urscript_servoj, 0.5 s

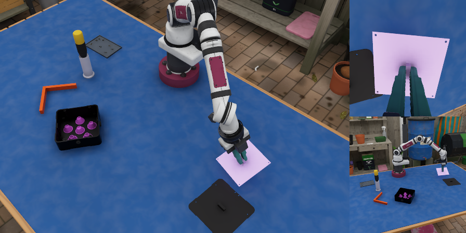R joints -56 52 74 7 63 -49, 222 467 83, -24 23 -94, -92 26 30, 7. Camera 776 697 961, -47 -44 -77, -68 73 0
servoj([-0.9714, 0.9026, 1.2948, 0.1213, 1.0982, -0.8473])
rq_move(234)

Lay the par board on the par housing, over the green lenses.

servoj([-0.6367, 0.7347, 1.5969, 0.5101, 1.0071, -0.9975])
rq_move(255)
